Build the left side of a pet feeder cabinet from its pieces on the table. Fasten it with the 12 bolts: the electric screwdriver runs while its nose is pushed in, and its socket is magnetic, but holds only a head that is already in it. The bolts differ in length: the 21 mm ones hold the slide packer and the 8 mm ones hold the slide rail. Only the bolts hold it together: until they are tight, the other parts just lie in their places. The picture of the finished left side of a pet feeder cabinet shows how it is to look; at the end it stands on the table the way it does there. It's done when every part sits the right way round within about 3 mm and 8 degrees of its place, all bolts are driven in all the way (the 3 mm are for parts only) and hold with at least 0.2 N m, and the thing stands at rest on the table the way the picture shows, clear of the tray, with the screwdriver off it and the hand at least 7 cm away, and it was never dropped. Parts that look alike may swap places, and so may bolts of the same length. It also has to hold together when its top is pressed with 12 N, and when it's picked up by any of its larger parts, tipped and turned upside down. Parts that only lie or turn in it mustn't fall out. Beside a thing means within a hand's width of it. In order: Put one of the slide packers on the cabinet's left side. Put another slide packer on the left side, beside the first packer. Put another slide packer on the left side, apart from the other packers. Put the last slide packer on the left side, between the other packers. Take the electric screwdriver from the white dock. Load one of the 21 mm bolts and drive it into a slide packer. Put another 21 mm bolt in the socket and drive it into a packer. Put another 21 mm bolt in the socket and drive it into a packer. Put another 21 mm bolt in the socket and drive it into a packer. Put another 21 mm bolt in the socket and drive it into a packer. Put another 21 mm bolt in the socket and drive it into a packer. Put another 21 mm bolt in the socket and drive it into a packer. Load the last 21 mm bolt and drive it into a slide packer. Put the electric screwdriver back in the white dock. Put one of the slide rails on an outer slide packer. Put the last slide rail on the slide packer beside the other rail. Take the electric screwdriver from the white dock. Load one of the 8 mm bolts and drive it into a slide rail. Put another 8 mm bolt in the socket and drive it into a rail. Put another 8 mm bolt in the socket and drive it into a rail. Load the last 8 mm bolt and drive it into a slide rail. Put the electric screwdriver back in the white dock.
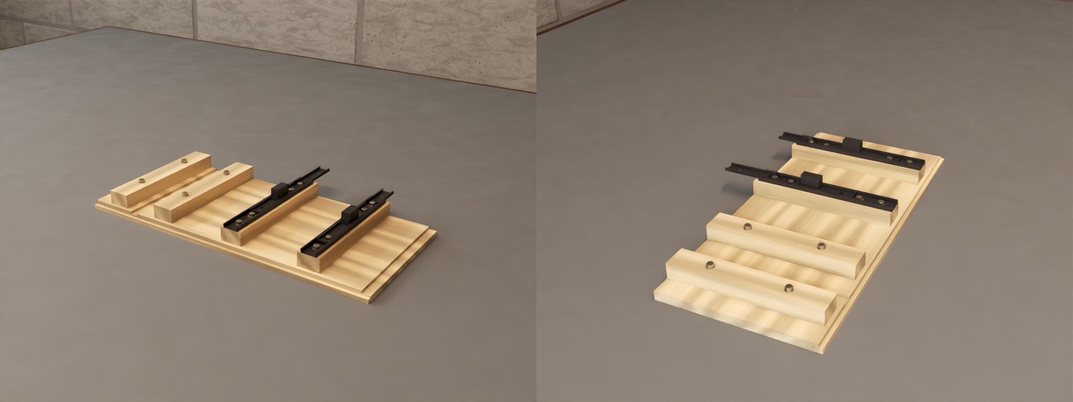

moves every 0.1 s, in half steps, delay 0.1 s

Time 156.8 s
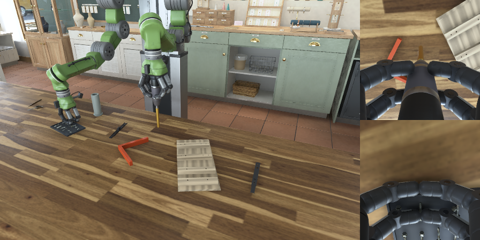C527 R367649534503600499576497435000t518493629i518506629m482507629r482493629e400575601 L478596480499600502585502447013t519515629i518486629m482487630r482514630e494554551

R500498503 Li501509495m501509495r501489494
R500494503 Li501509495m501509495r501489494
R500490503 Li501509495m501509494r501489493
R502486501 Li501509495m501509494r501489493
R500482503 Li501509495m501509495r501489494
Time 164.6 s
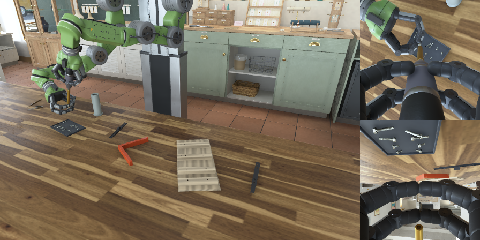C527 R371627524570546445563498578000t518493629i518506629m482507629r482493629e389582608 L384589512464588531591541489013t519515629i518487629m482488630r482514630e462544545

Li501506497m502505497r501492495
Li502506497m502505497r501492495
Li502506497m502505497r502492495
Li502506497m502505497r502492495
Li502506497m502505497r502492495
Li502506497m502505497r502492495
Li502506497m502505497r502492495
Li502506497m502505497r502492495
Li502506497m502505497r502492495
Li502506497m502505497r502492495
Li502506497m502505497r502492495
Li502506497m502505497r502492495
Li502506497m502505497r502492495
R503496500 Li502506497m502505497r502492495
R505492497 Li502506497m502505497r502492495
R508488493 Li502506497m502505497r502492495
R509488495 Li502506497m502505497r502492495
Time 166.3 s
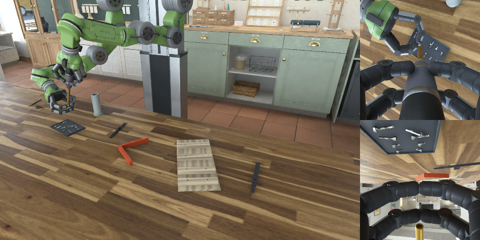C527 R371626523570546445563498578000t518493629i518506629m482507629r482493629e389582608 L384589512464588531591541489013t519515629i518487629m482488630r482514630e462544545

R508488496 Li502506497m502505497r502492495
R505488497 Li502506497m502505497r502492495
R504490498 Li502506497m502505497r502492495
R506492499 Li502506497m502505497r502492495
Li502506497m502505497r502492495
